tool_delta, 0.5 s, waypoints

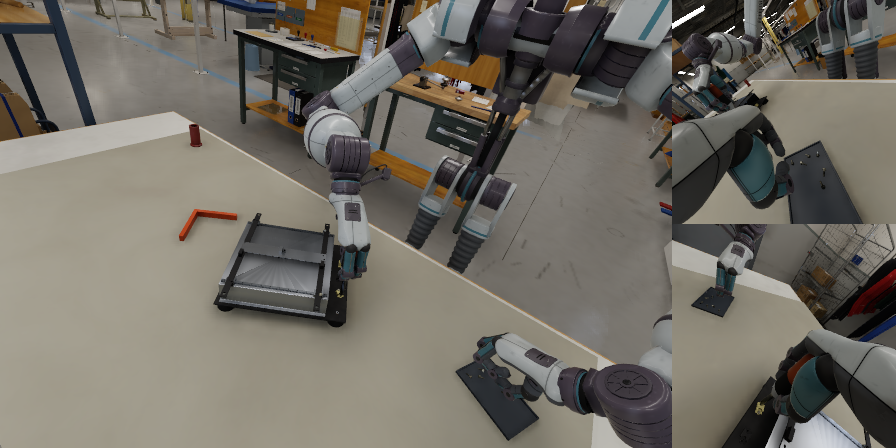R 104 515 520, 0 100 0, 12 0 -99, 22, tips 20 34 153, 34 78 154, 8 74 154. L 413 595 327, -9 99 13, 53 16 -83, 1, tips 24 -43 133, 27 -75 135, 8 -54 93. Base. Camera 652, 9 60 79, 99 -15 0

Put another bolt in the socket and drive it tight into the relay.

R497498500499500500485t504525493i497485496m500492496 L500500500500500500501t500500500i500500500m500500500 B500500500
